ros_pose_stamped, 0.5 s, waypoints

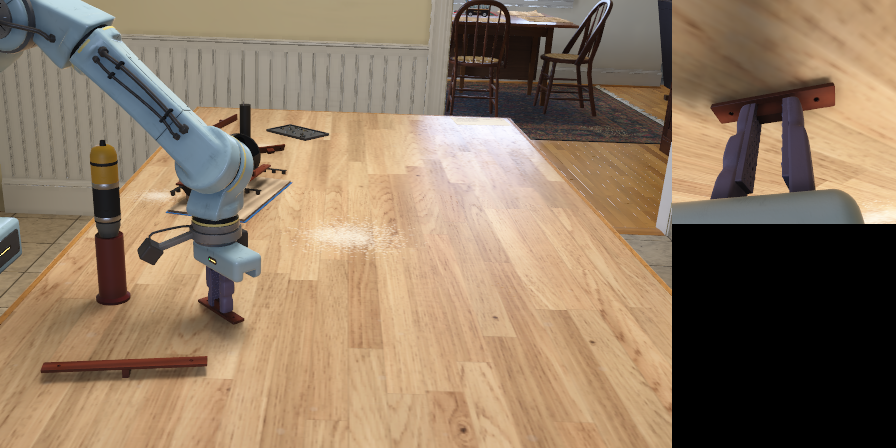R 634 -179 22, 0 0 -100, -69 72 0, 17. Base. Camera 822 -1148 488, -3 94 -34, 100 4 3
pose: {position: {x: 0.6336, y: -0.1792, z: 0.0223}, orientation: {x: 0.374, y: -0.927, z: -0.001, w: 0.000}}
gripper: {position: 0.0173}
base: {forward: 0.0000, left: 0.0000, turn_left: 0.000}

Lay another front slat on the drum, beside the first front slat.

pose: {position: {x: 0.6312, y: -0.0337, z: 0.0804}, orientation: {x: 0.461, y: -0.887, z: 0.000, w: -0.001}}
gripper: {position: 0.0157}
